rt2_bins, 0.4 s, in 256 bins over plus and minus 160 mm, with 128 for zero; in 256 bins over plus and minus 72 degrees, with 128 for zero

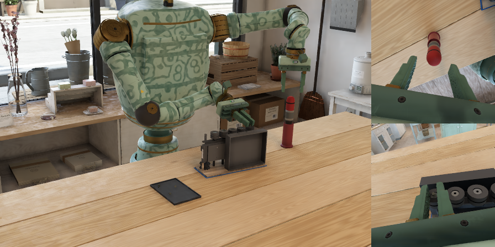R 472 88 146, 96 -1 -27, 0 -100 1, 14. L 450 315 230, 0 1 -100, -65 -76 -1, 56. Base. Camera 1655 -979 680, -78 53 -32, 56 83 1

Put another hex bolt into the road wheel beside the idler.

0 125 120 145 128 128 128 223 128 128 128 128 128 128 126 128 128 128
